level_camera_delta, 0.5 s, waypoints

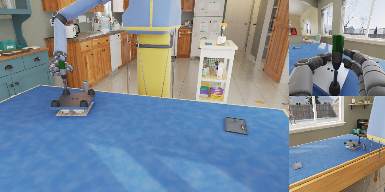R -486 318 1177, 47 -1 -88, -88 0 -47, 33, tips 0 -28 176, 15 28 177, -15 28 178. Base. Camera 522, 0 38 93, 100 0 0

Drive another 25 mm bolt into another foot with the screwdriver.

R502499497500495500508t500495501i500502501m500503500
